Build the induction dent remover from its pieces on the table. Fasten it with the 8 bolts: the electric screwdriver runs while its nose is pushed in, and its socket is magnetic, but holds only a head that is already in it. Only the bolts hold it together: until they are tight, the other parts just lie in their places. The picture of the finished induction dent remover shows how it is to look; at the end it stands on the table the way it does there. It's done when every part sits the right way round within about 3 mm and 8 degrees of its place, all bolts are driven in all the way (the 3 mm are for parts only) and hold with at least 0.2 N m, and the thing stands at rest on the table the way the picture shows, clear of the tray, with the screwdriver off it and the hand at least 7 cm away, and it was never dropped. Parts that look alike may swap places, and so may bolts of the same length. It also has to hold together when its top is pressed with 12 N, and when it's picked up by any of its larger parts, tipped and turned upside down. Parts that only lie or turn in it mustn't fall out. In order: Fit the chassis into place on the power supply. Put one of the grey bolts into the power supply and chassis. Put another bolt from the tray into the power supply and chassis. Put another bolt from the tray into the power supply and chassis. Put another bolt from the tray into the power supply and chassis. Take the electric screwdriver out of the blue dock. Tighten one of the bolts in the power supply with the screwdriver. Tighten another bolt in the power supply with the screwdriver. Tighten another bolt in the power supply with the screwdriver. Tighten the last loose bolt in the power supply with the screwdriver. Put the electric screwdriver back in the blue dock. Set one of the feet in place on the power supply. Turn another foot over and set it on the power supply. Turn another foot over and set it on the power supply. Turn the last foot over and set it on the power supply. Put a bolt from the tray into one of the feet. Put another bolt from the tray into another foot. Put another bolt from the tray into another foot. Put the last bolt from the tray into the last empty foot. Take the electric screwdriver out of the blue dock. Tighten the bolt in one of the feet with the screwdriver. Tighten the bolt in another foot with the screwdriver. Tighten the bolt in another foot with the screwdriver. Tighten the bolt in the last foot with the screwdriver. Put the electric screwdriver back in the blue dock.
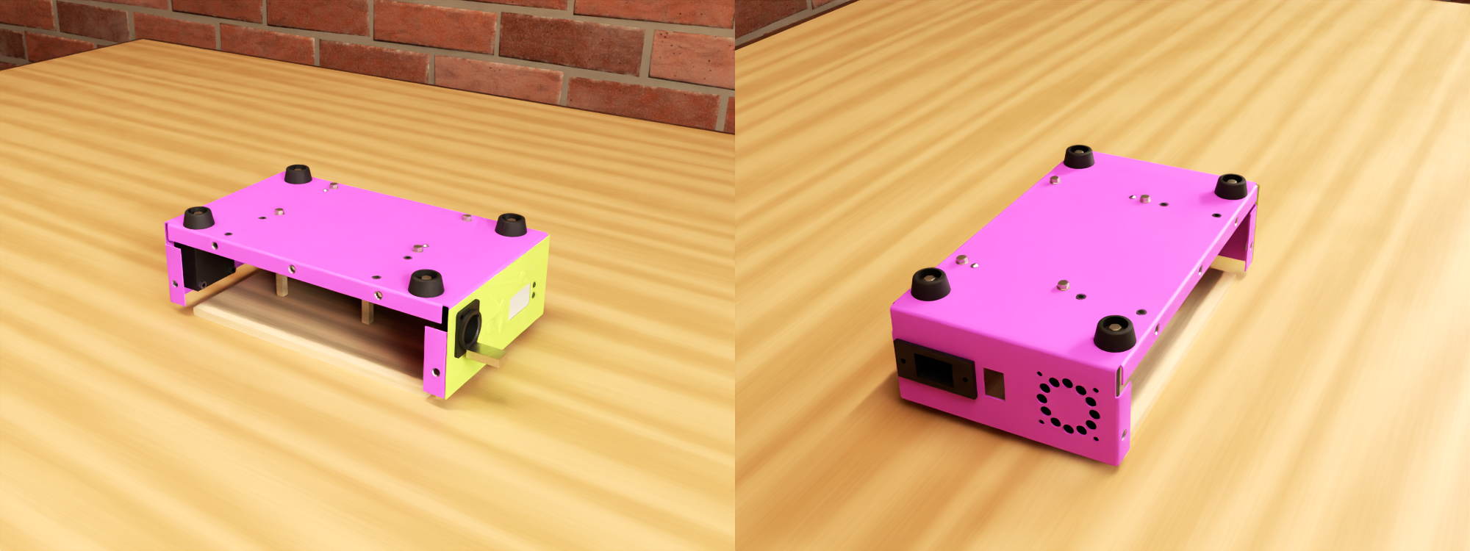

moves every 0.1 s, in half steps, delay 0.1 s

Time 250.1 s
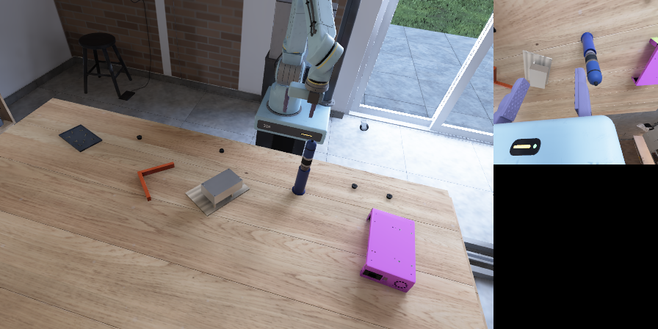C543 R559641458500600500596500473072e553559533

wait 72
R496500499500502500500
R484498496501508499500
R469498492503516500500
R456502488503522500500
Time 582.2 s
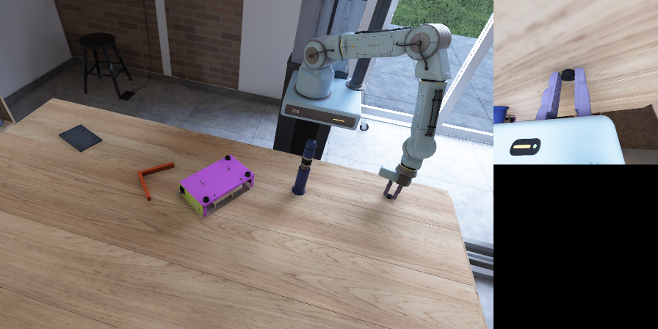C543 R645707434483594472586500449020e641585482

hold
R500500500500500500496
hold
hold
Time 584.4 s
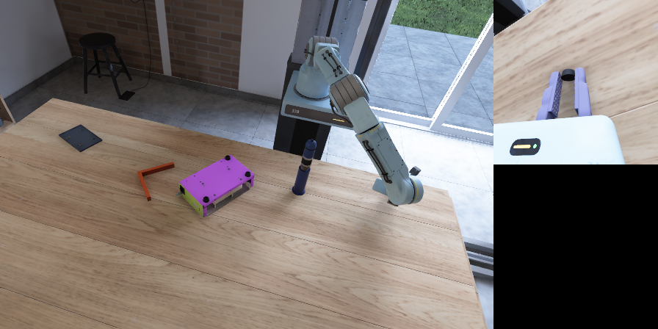C543 R646704435537568563586500449020e583622453

R501506501531498483500
R501506501524500487500
R501504501514500491500
hold
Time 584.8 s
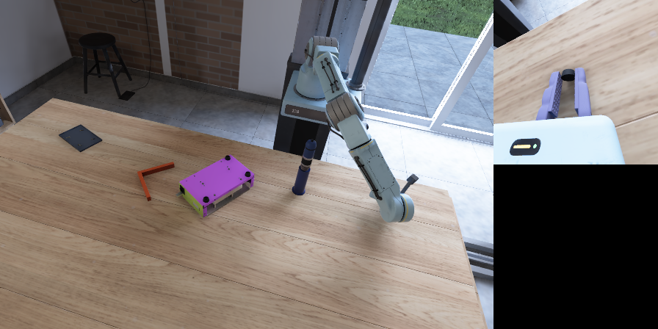C543 R646705435543551574586500449020e584634453

hold
hold
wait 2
R500502500
R500504500
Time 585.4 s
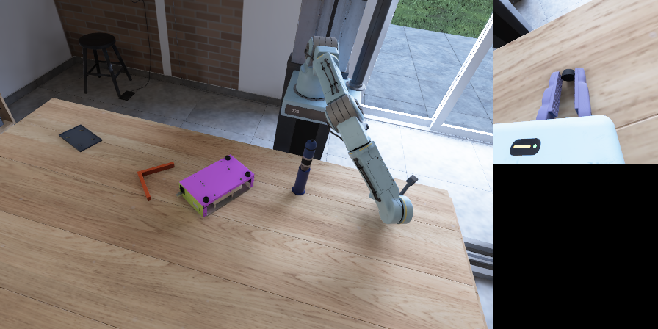C543 R646705435543551574586500450020e584634453

hold
R499502501
R499504501
R500500500
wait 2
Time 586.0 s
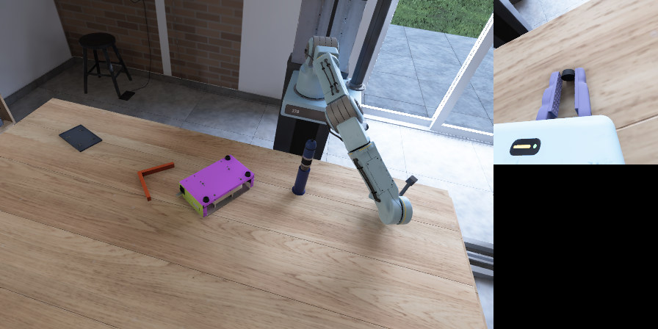C543 R646705435543551574586500450020e585634453

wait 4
R500500500500500500514
hold
R501500501500500500507
R503500500
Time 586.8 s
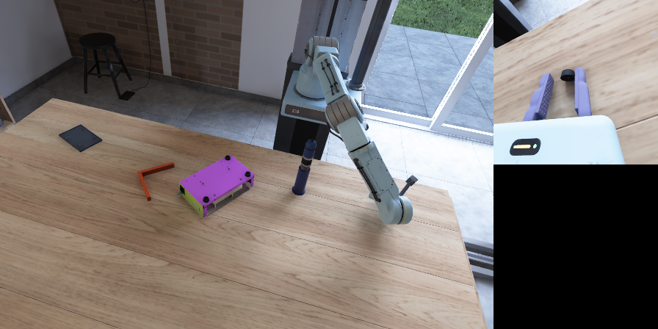C543 R646705435543551574586500450034e585634453

R503500497
hold
hold
R501500501
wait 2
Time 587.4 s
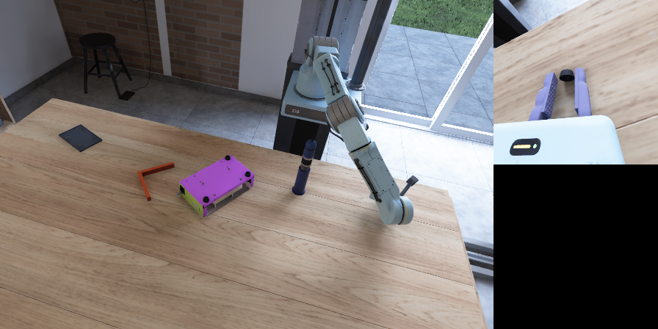C543 R646705435543551574586500450027e585634453

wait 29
R500496500
R501488499
R501480499
R501476499
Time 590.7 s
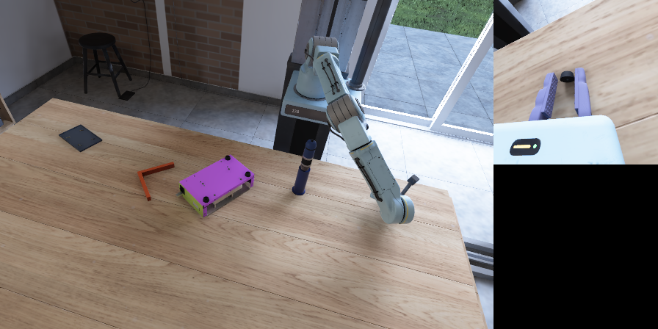C543 R647704435543551574586500450027e585633453

R500480497
R500490500
hold
hold
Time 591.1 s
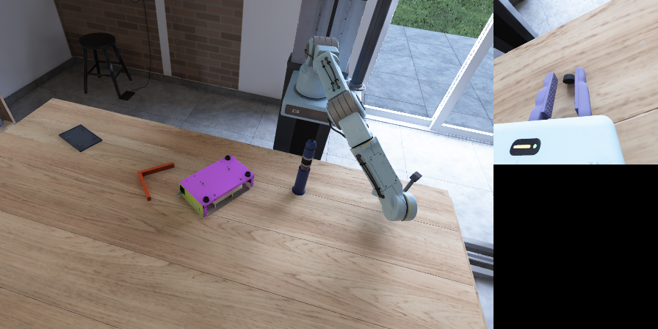C543 R647700435543551574586500450027e584630453

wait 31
R500498500
R500486500499500501500
R499474499496500504500
R499468496487500507500
R499468496479500510500
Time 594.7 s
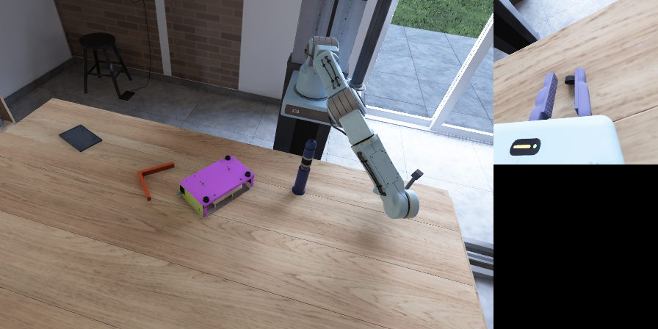C543 R647697435542554573586501450027e584624453

R499472496473500516500
R497480494466500520500
R496488493461500523500
R493492490458500526500e513418518
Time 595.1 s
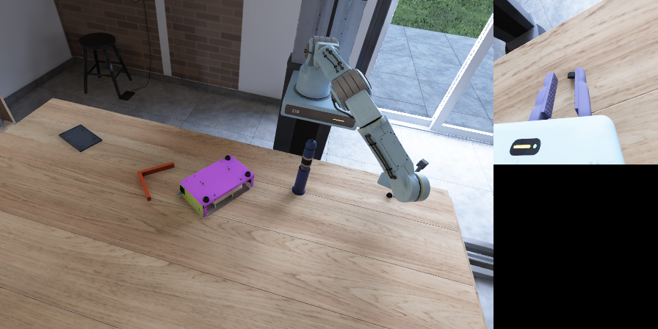C543 R646692434536571561586500450027e584611454

R496496490459500525500
R496502490461500523500
R494506492462500522500
R496508493465500519500
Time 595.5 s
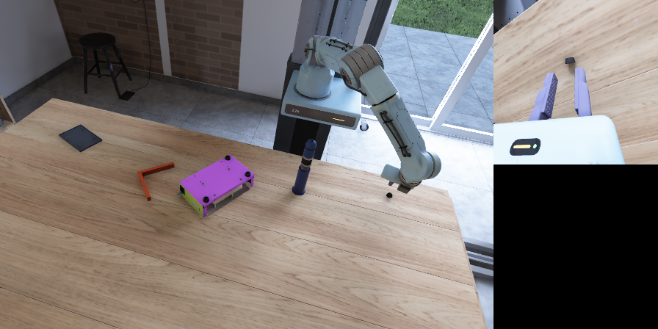C543 R645691431519593533586500449027e590592460

R497512494472500517500
R497516494476500516500
R497520494479500513500
R499524496482500510500
